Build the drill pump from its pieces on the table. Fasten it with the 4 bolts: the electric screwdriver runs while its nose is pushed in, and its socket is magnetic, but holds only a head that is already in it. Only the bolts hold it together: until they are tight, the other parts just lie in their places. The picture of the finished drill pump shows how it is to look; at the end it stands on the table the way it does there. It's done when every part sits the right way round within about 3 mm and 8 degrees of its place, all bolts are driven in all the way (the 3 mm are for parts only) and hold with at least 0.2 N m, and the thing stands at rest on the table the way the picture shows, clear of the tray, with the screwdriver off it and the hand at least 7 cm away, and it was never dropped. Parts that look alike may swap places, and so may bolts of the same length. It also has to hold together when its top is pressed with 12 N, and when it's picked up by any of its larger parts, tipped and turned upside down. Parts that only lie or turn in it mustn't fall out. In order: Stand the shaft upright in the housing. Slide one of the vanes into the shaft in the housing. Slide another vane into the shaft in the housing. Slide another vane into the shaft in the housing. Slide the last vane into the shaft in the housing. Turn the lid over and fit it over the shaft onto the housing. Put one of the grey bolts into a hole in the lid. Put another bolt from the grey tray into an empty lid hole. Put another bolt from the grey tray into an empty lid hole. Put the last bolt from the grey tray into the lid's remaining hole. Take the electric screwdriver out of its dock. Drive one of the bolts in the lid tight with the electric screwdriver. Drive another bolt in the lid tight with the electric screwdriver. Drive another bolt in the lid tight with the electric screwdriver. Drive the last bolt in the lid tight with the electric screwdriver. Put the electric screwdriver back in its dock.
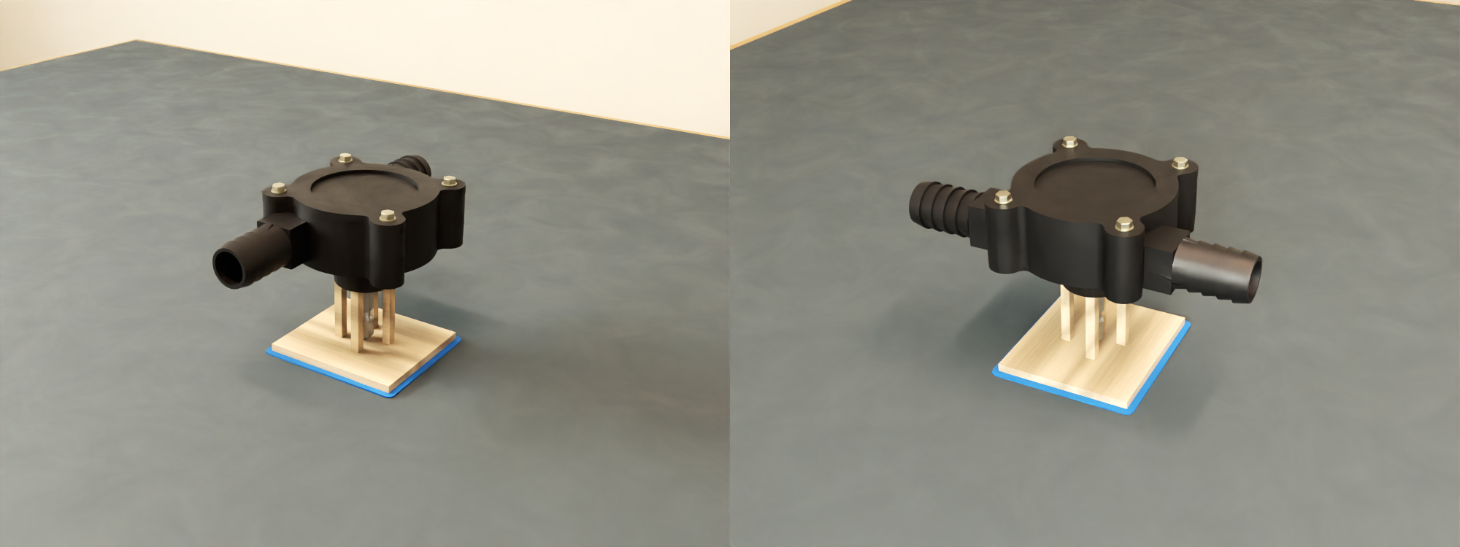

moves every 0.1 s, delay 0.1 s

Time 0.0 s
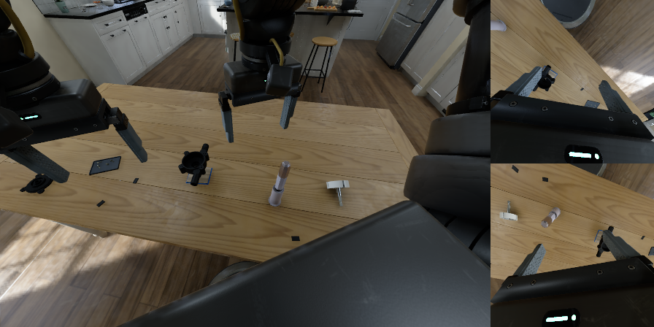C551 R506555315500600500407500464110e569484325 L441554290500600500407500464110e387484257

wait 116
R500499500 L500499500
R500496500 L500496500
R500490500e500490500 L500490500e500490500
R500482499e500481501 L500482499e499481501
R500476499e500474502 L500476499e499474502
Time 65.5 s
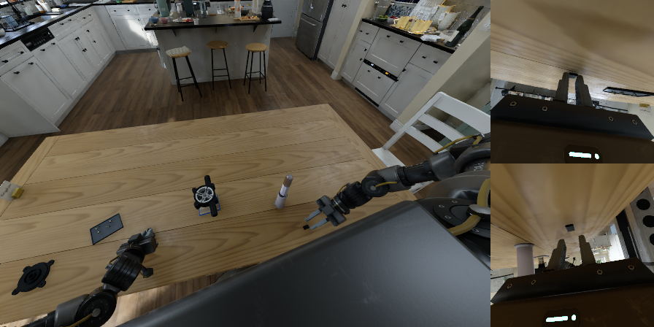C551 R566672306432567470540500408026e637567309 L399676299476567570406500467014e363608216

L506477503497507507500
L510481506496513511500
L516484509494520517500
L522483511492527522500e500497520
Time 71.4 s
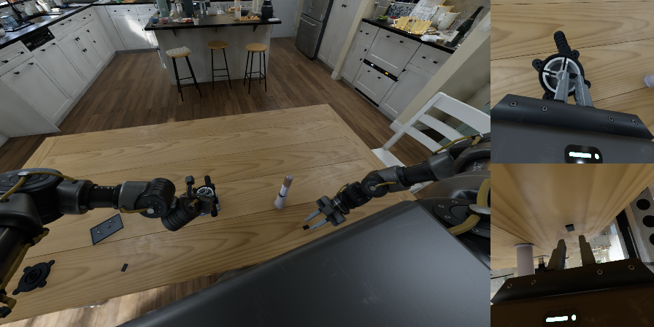C551 R566672306432567470540500408026e637567309 L461652328513575565598500481014e388577287

L505501499
L504501499
hold
hold
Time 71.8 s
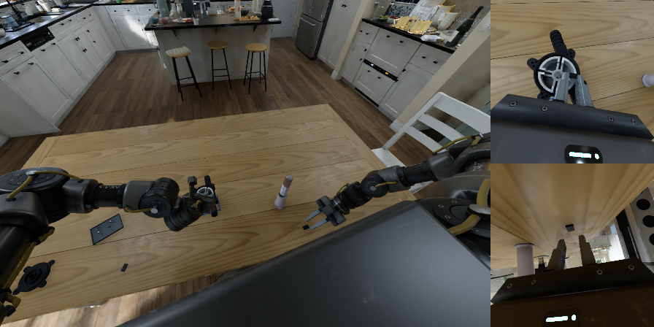C551 R566672306432567470540500408026e637567309 L463652328513575565598500481014e390577289

hold
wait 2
L500500500500500500532
hold
hold
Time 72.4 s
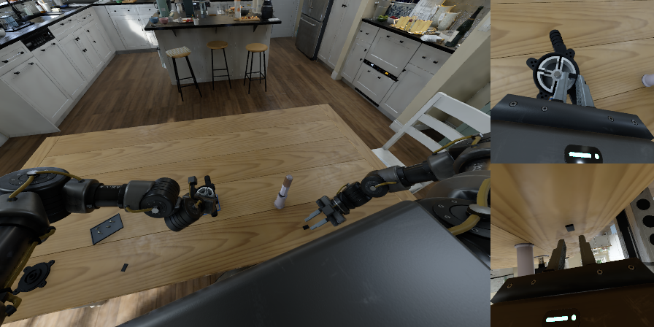C551 R566672306432567470540500408026e637567309 L463652328513575565598500481031e390577289

hold
hold
hold
L501500500
L502500501
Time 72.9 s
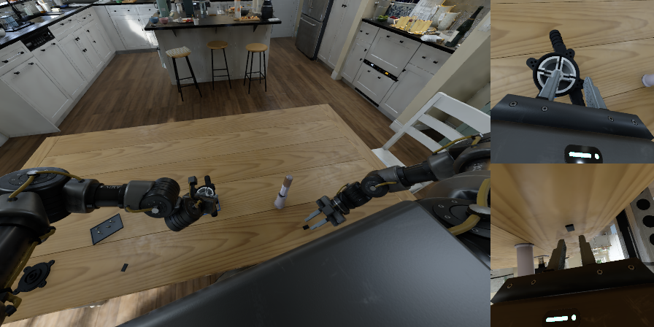C551 R566672306432567470540500408026e637567309 L463652328513575565598500481046e391577289

L504499502
L504499503
L504499504
L504499503
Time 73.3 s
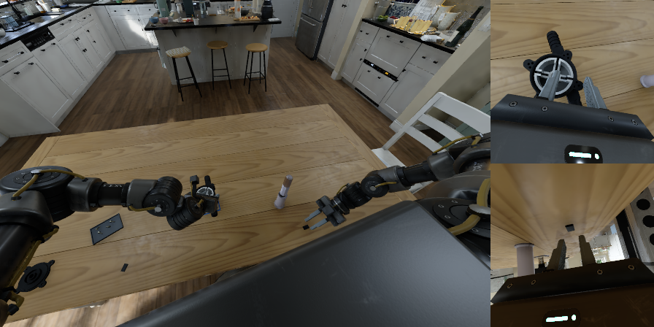C551 R566672306432567470540500408026e637567309 L465652329513575565598500481046e392578289

L504499503
L505499503
L504500503
L502502501
